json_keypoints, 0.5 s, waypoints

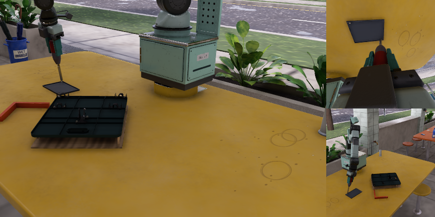R 334 -387 158, -19 -16 -97, 11 -98 14, 35. Camera 1030 854 479, -69 -61 -39, -67 74 2
{"arm": {"points": [356.5, -368.1, 274.7, 330.7, -360.2, 154.5, 337.1, -414.6, 162.3]}}

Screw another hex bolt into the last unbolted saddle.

{"arm": {"points": [449.3, -285.4, 214.3, 375.1, -320.8, 124.0, 401.9, -357.3, 127.7]}}
